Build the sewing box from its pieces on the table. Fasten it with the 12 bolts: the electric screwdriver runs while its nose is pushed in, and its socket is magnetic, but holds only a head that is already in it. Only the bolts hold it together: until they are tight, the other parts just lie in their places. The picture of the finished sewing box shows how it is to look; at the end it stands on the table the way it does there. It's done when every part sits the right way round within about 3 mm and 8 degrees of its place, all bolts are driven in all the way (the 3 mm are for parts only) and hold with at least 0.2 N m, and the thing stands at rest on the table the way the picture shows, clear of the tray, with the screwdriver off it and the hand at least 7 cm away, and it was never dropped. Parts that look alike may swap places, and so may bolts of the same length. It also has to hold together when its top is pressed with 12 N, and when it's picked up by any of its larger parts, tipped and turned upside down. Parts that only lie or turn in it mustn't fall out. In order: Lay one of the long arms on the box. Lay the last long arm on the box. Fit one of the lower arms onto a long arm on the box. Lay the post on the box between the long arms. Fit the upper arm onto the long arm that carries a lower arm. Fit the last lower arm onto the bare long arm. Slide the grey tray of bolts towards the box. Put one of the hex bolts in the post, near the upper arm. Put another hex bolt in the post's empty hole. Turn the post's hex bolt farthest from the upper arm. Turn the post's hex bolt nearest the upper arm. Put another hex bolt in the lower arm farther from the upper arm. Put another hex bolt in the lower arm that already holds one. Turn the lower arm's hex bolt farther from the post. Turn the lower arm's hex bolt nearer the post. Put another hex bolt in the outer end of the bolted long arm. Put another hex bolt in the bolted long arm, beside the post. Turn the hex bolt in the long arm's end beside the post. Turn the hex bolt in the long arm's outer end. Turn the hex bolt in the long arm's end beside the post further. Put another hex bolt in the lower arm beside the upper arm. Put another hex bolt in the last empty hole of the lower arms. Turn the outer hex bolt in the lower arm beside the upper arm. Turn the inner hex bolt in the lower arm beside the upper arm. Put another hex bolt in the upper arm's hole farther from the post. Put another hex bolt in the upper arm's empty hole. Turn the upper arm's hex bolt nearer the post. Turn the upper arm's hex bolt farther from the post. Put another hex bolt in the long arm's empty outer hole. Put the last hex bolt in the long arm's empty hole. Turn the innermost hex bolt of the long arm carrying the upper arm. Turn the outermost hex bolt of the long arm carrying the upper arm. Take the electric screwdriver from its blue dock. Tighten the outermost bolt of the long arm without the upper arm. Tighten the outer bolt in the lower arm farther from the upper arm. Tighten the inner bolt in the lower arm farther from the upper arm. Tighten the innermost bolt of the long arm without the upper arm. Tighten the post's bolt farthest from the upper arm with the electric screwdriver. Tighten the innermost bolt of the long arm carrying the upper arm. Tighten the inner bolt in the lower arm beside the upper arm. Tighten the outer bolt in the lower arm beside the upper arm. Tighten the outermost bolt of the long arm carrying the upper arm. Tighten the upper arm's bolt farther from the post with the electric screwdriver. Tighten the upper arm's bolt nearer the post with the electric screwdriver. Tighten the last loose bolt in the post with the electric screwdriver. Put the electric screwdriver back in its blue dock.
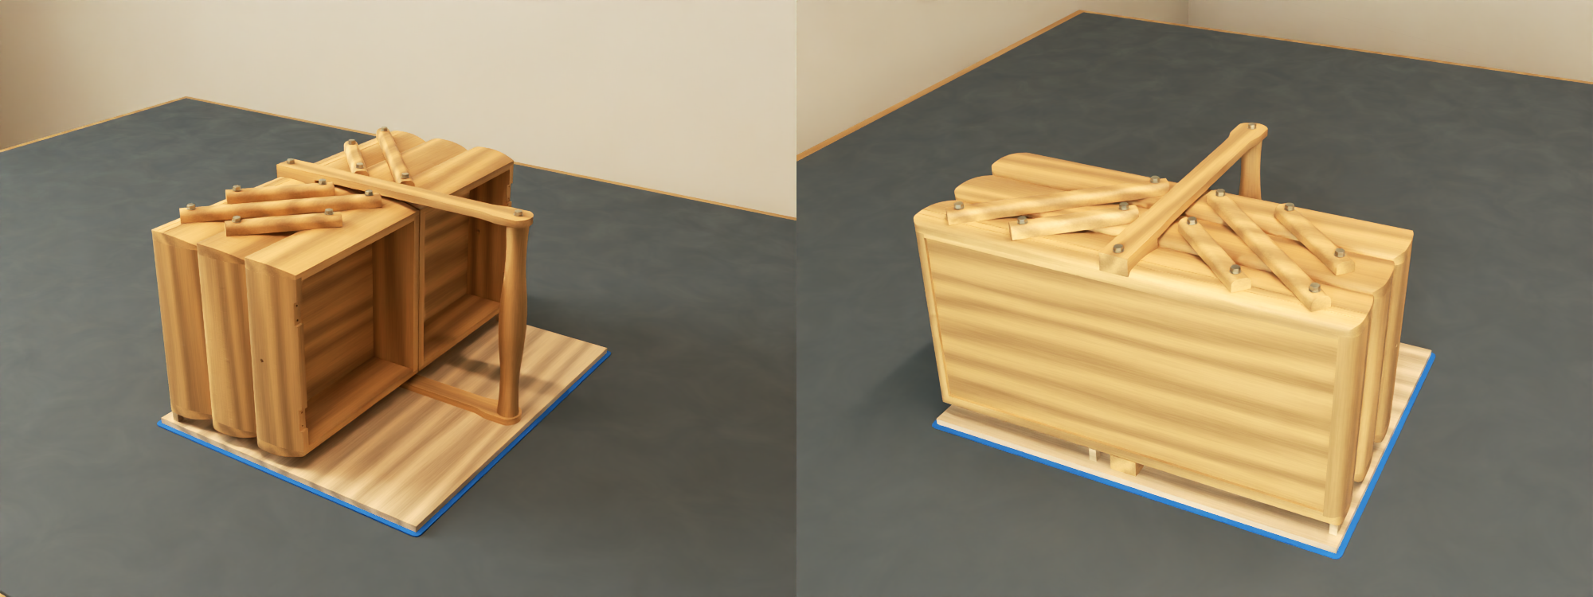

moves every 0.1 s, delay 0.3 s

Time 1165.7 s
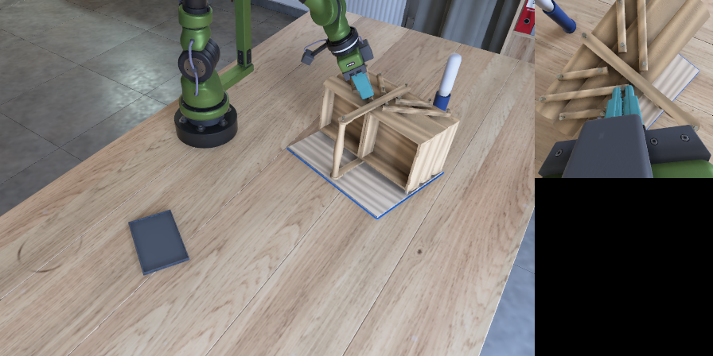C544 R559647475549587498497500400006e465561499

R500502500
R500502499
hold
R499502500
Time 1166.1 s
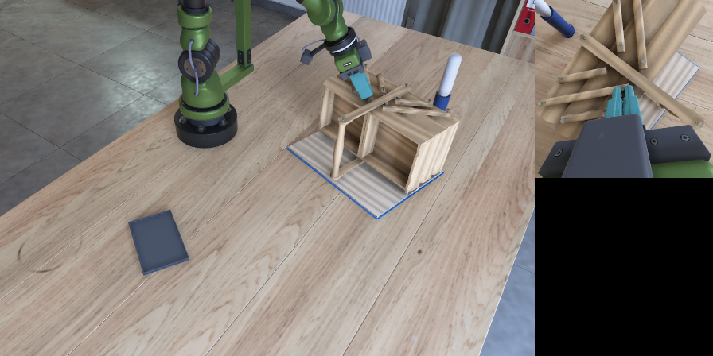C544 R559647475550586496492500400006e464561499

hold
R500502500
hold
hold
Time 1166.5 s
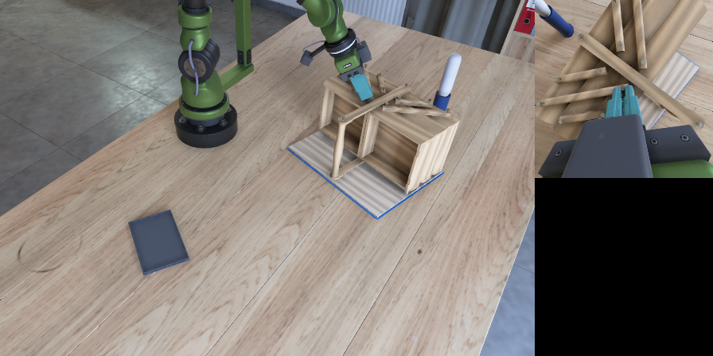C544 R558648475550586496492500400006e464561499

hold
hold
hold
hold
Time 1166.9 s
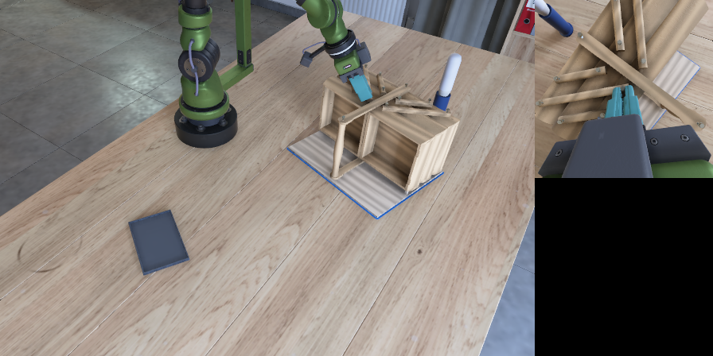C544 R558648475550586496492500400006e465561499

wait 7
R500501500
R500501500500503499500
R500501500500505497500
R500501501499504498500
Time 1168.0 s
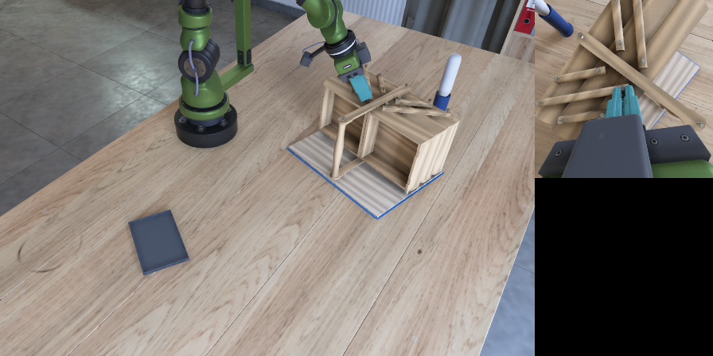C544 R558648475550586496492500400006e465561499

hold
R500501500500501500500
hold
hold
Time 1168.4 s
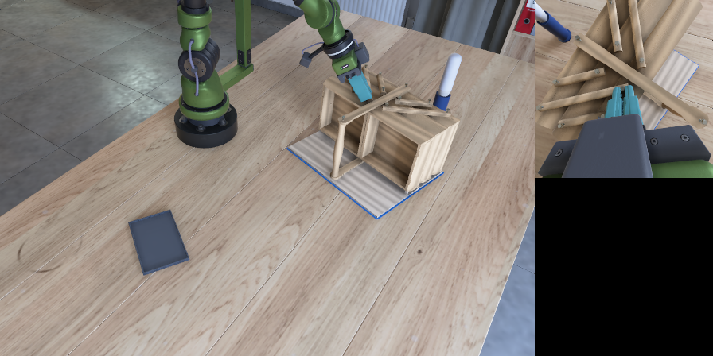C544 R559648475552585493487499401006e464561499

hold
hold
hold
hold
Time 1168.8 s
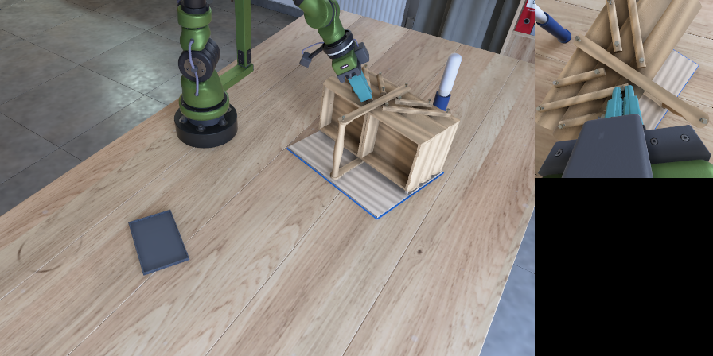C544 R559648475552585493486500401006e464561499

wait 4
R500501500500500501500
R500501501501502503500
R500501501501503504500
R500501500500502503500
hold
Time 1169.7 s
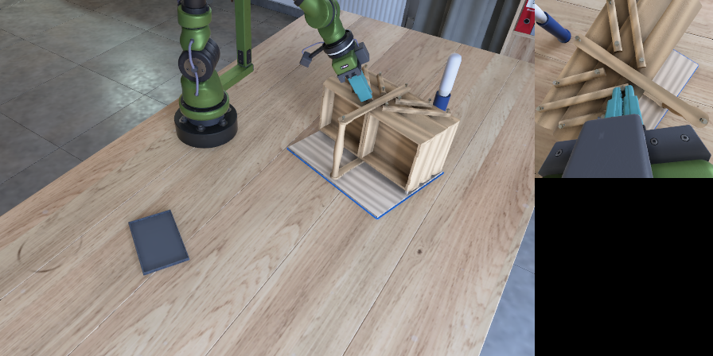C544 R559648475552585493486500401006e464561499

hold
hold
hold
hold
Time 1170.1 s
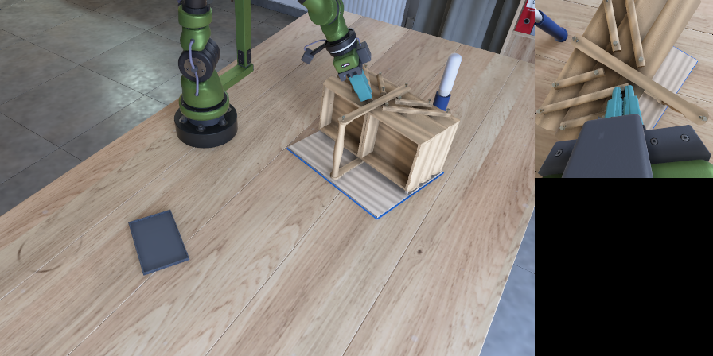C544 R559648475549587492483500401006e465561499

hold
hold
hold
hold
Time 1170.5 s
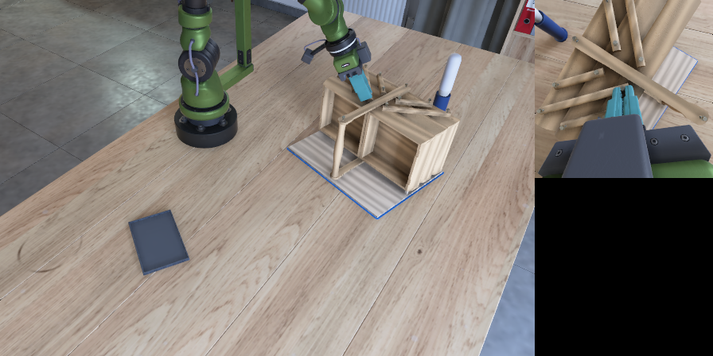C544 R559648475549587492483500401006e465561499

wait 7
R500501500500500500514
hold
R500501500500500500505
hold
hold
R501500500
hold
hold
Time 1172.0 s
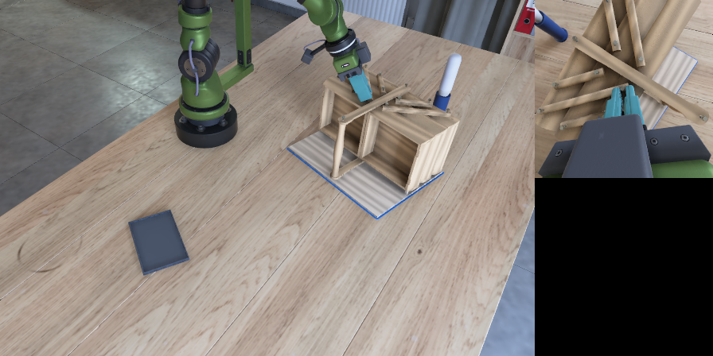C544 R558649475549587492483500401015e465561499

R500500500501500503500
R500499500502500509500
R500498500502500515500
R500498500503500517500
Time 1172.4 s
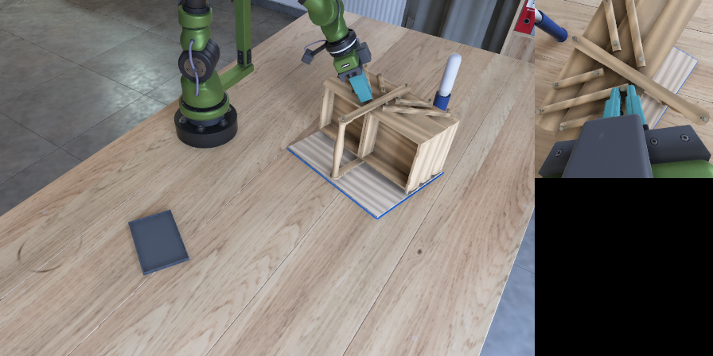C544 R559649475549587492483500401011e465561499

R501498500503500517509
R503498499503501517500
R504498499503501517500e533509500
R504498499503500518500
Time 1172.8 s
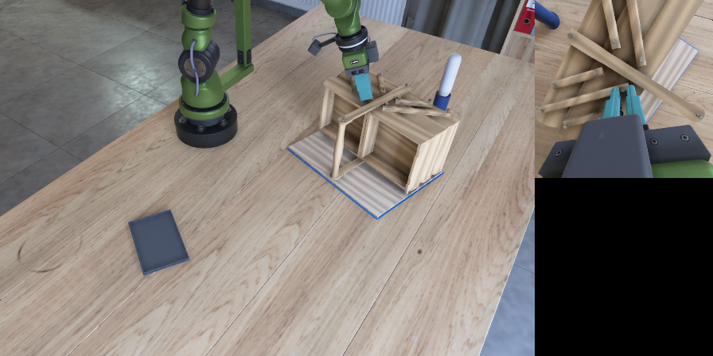C544 R559648476532595495484500401011e472562498

R504498500502492515500
R502500500500474508500
R500501500500458502500
R500500500500451500500
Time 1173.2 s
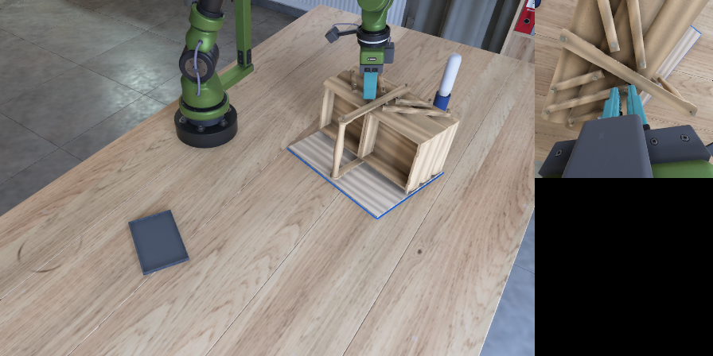C544 R560647475507600499483500401020e485565498

R500500500500450500500
R500500500500450500500
R500500500500450500500
R500500500500450500500
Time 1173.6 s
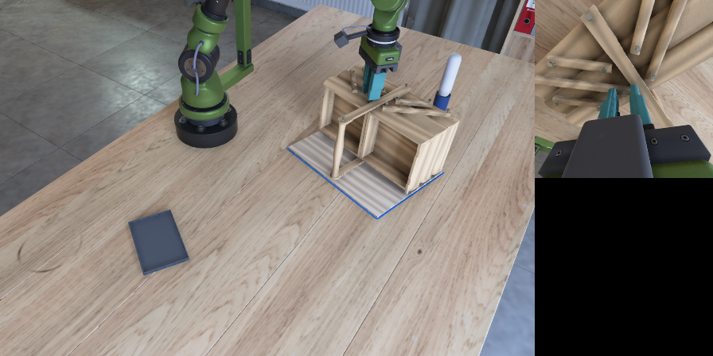C544 R561647475500600500535500406020e489567496

R501500500500450500500
R501499500500450500500
R500499501500450500500
R499500500500450500500
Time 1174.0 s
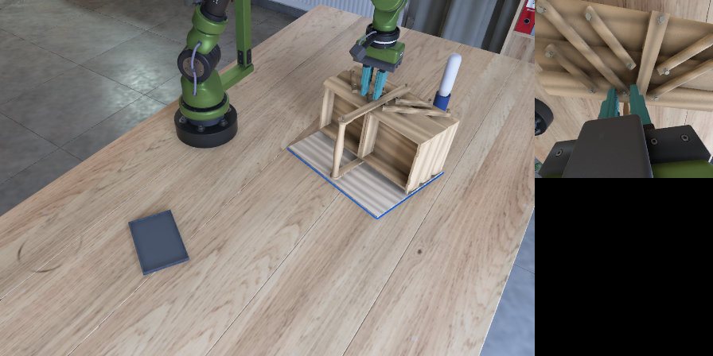C544 R561647475500600500589500454020e488567493

R499500500500458500500
R500500500500477499500
hold
R500500500500499500500
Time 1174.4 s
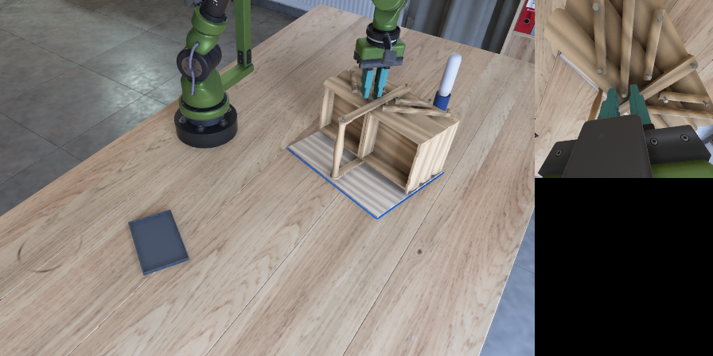C544 R561647475500600500597500526020e488567491

hold
hold
hold
hold
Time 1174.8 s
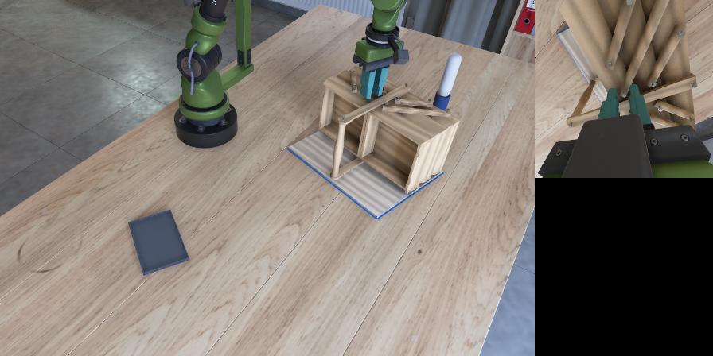C544 R561647475500600500589500546020e487567491

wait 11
R500500500500500500480
hold
hold
hold
hold
hold
R500500500500501500500
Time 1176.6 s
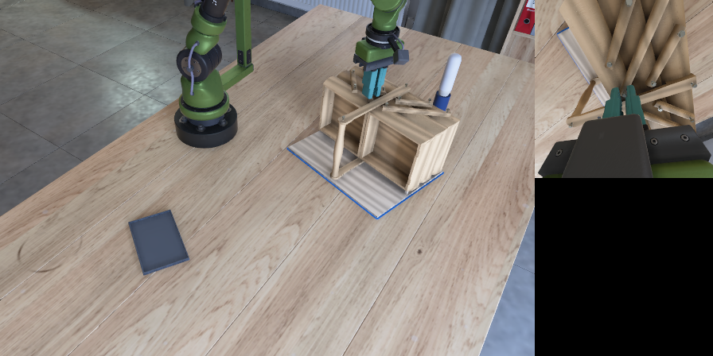C544 R561647475500600500589500545006e488567491

R500501500500516500500
R500501500500536500500
R500502500500548500500
R500502500500552500500
R500502500500553500500
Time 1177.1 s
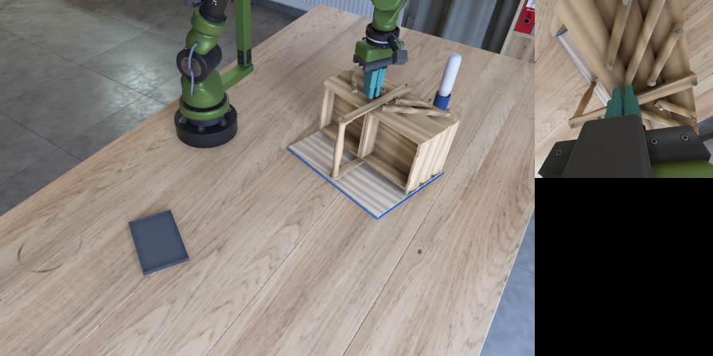C544 R561647475500600500593500537006e488567491

R500501499500553500500
R499501499500553501500
R499501499500553501500
R499501499500553500500
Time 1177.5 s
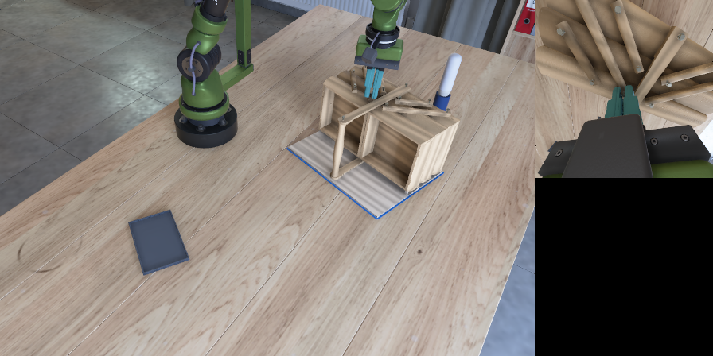C544 R561647475501600500594499465006e488567493

R499502500500553500500
R499502500500552500500e503501508
R499501500500552501500
R500501500501553501500
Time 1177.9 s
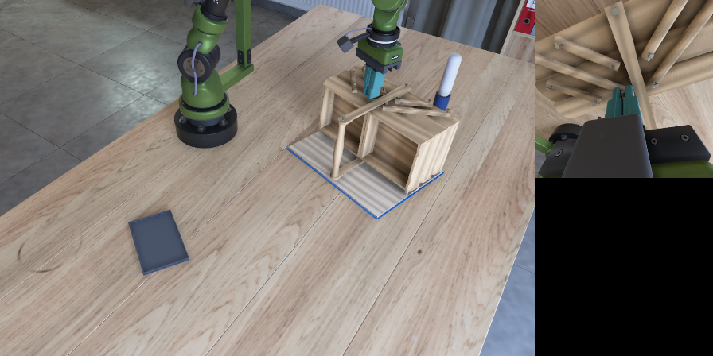C544 R561647475500600500541500409006e489567495

R500501500501553500500
R500501500500552500500
R500501500500552500500
R500501500500553500500
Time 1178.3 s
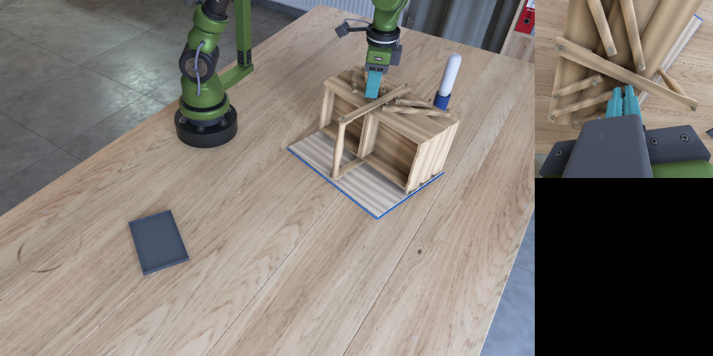C544 R561647475500600500466500406006e490567497

R500501500500553500500
R500501500500553500500
R500501500500553500500
R500501500500552500500
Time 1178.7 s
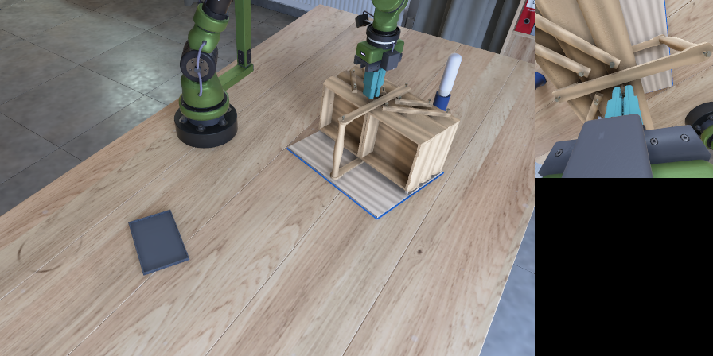C544 R561647475500600501410500457006e490567499

R500501500500552500500
R500501500500553500500
R500501500500553500500e503502510
R500501500500553500500
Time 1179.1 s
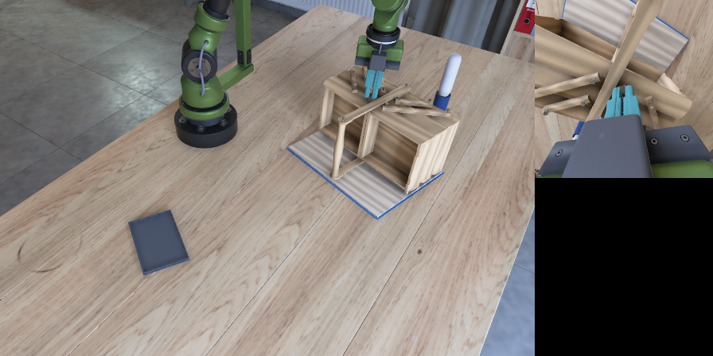C544 R561647475500600501405499533006e491568501

R501501500499552500500
R501501500499552500500
R501501500500552499514e501501504
R501501500500537499500
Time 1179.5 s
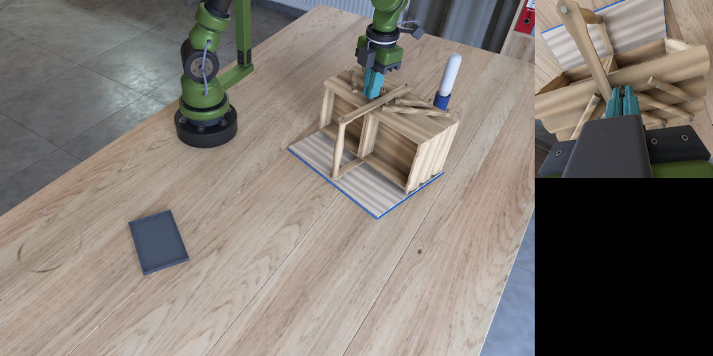C544 R561647475500600501456499590006e492568505

R501501500500516500500
R501501500500504500500
hold
hold
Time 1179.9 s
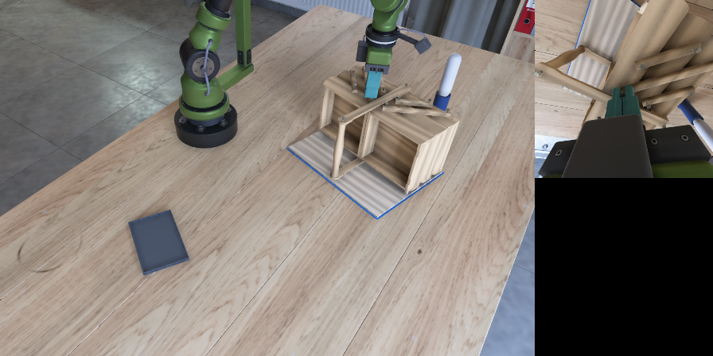C544 R561647475500600501523499597006e493569507

hold
hold
hold
hold
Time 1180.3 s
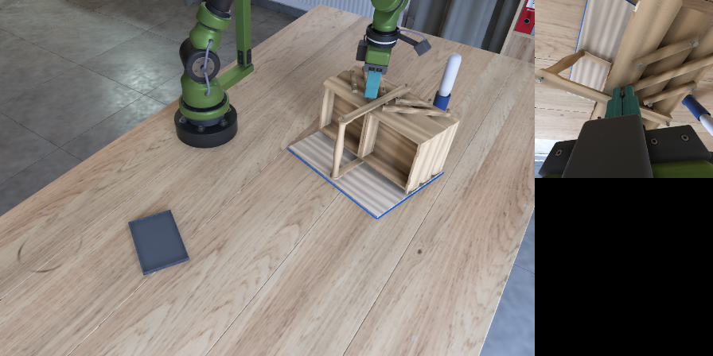C544 R561647475500600501527499596006e493569507

R500500500500499500500
R500499500500484500500
R500499500500463500500
R500499499500451499500
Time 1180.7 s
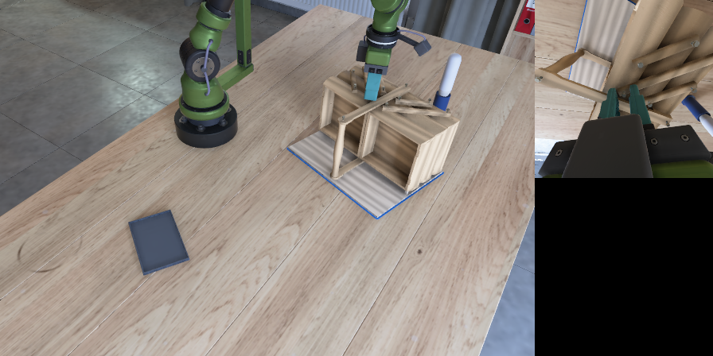C544 R561647475500600501527499596020e493569507

R500499500500448499500
R500500500499447500500
R500500500499447500500
R500500500500448500500
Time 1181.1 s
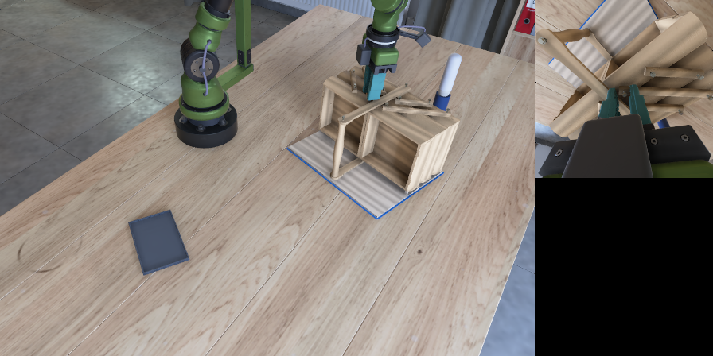C544 R561647475501600501473499596020e492568505

R500500500500448500500
R500500500500447500500
R500500500500447500500
R500500500500447500500
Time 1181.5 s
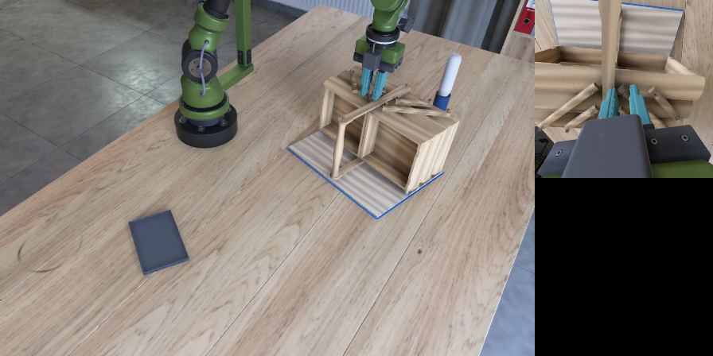C544 R561647475500600501413500550020e491568502

R500500500500448500500
R500500500500448500500
R500500500499447500500
R500500500499447500500
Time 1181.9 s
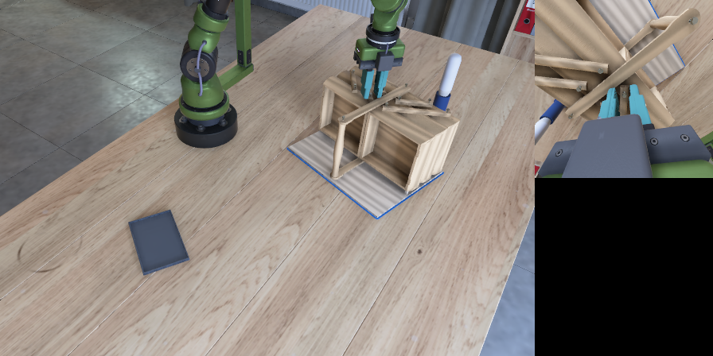C544 R561647475500600501403500474020e490567499

R500500500500447501500
R500500500500448501500
R500500500500448500500
R499500500500447500500
